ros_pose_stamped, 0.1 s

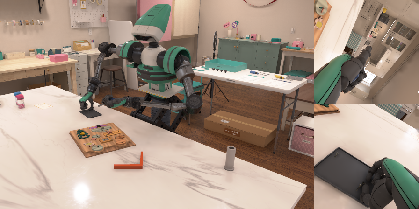R 384 -318 0, 1 21 -98, 100 -6 -1, 4, tips 18 33 107, 19 61 108, 6 43 75, -10 40 66, -21 39 60. L 555 111 273, 54 -38 75, -83 -13 54, 0, tips 64 -95 80, 22 -37 73, 5 -37 74, -11 -30 66, -28 -39 71. Base. Camera 1409 1269 713, -70 -63 -34, -68 74 2
right_pose: {position: {x: 0.3838, y: -0.3183, z: 0.0002}, orientation: {x: -0.724, y: -0.682, z: -0.075, w: 0.074}}
right_gripper: {position: 0.0035}
right_thumb: {thumb_x: 0.0175, thumb_y: 0.0334, thumb_z: 0.1068}
right_index: {index_x: 0.0186, index_y: 0.0606, index_z: 0.1082}
right_middle: {middle_x: 0.0060, middle_y: 0.0433, middle_z: 0.0745}
right_ring: {ring_x: -0.0096, ring_y: 0.0398, ring_z: 0.0664}
right_little: {little_x: -0.0210, little_y: 0.0391, little_z: 0.0595}
left_pose: {position: {x: 0.5553, y: 0.1112, z: 0.2728}, orientation: {x: 0.350, y: 0.060, z: 0.665, w: 0.657}}
left_gripper: {position: 0.0000}
left_thumb: {thumb_x: 0.0644, thumb_y: -0.0954, thumb_z: 0.0797}
left_index: {index_x: 0.0219, index_y: -0.0372, index_z: 0.0731}
left_middle: {middle_x: 0.0049, middle_y: -0.0369, middle_z: 0.0736}
left_ring: {ring_x: -0.0109, ring_y: -0.0300, ring_z: 0.0663}
left_little: {little_x: -0.0279, little_y: -0.0394, little_z: 0.0710}
base: {forward: 0.0000, left: 0.0000, turn_left: 0.000}

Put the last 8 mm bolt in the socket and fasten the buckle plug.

right_pose: {position: {x: 0.3829, y: -0.3186, z: -0.0007}, orientation: {x: -0.724, y: -0.682, z: -0.075, w: 0.074}}
right_gripper: {position: 0.0036}
right_thumb: {thumb_x: 0.0175, thumb_y: 0.0332, thumb_z: 0.1072}
right_index: {index_x: 0.0185, index_y: 0.0606, index_z: 0.1082}
right_middle: {middle_x: 0.0060, middle_y: 0.0437, middle_z: 0.0745}
right_ring: {ring_x: -0.0097, ring_y: 0.0398, ring_z: 0.0665}
right_little: {little_x: -0.0216, little_y: 0.0391, little_z: 0.0596}
left_pose: {position: {x: 0.5552, y: 0.1110, z: 0.2735}, orientation: {x: 0.351, y: 0.062, z: 0.665, w: 0.657}}
left_thumb: {thumb_x: 0.0648, thumb_y: -0.0957, thumb_z: 0.0798}
left_index: {index_x: 0.0220, index_y: -0.0388, index_z: 0.0677}
left_middle: {middle_x: 0.0049, middle_y: -0.0383, middle_z: 0.0679}
left_ring: {ring_x: -0.0111, ring_y: -0.0320, ring_z: 0.0624}
left_little: {little_x: -0.0281, little_y: -0.0402, little_z: 0.0692}
